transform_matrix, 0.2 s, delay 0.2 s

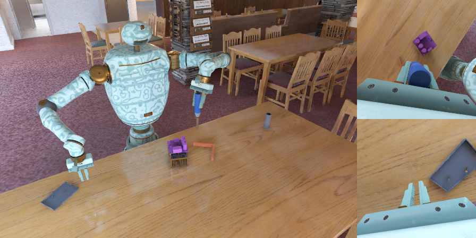R 416 -463 74, 0 0 -100, -12 -99 0, 13. L 467 158 322, 12 -32 -94, -94 -35 0, 32. Base. Camera 1409 -492 930, -74 42 -52, 50 86 -2
right matrix: 0.993 -0.118 0.000 0.416 -0.118 -0.993 0.001 -0.463 0.000 -0.001 -1.000 0.074; gripper: 0.013
left matrix: 0.325 -0.938 0.122 0.467 -0.881 -0.347 -0.321 0.158 0.344 -0.003 -0.939 0.322; gripper: 0.032
base: 0.000 0.000 0.000

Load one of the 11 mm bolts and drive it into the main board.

right matrix: 0.939 -0.343 -0.003 0.401 -0.344 -0.939 -0.006 -0.547 -0.001 0.006 -1.000 0.054
left matrix: 0.325 -0.938 0.122 0.467 -0.881 -0.347 -0.321 0.158 0.343 -0.004 -0.939 0.323; gripper: 0.000
